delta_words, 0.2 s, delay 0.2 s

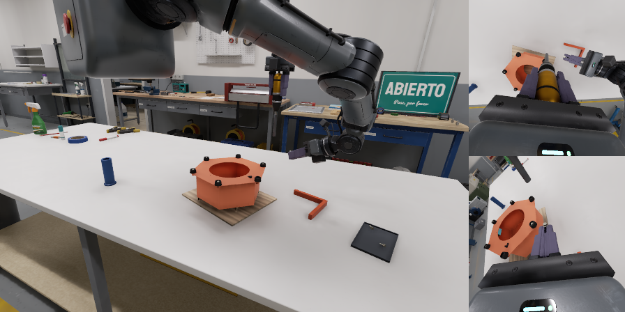R 222 289 838, -70 44 56, 71 31 63, 3. L 161 69 907, 0 100 0, 77 0 -64, 35. Base. Camera 1221, 1 33 94, 100 -2 0

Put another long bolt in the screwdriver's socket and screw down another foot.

R left 40 up 26 away 54 tipaway 22 ccw 6 tipright 1 close 2 L up 1 tipaway 0 close 35 B500500500
